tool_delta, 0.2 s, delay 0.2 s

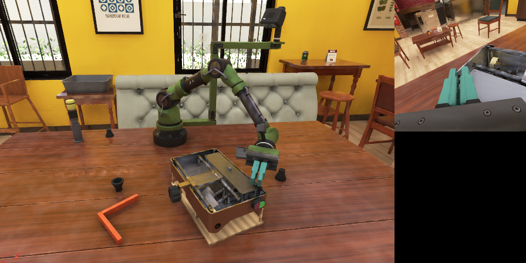R 173 402 553, -37 21 -90, -92 0 38, 8. Camera 535, 0 42 91, 100 -1 0

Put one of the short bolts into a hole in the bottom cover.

R506500501500492500492
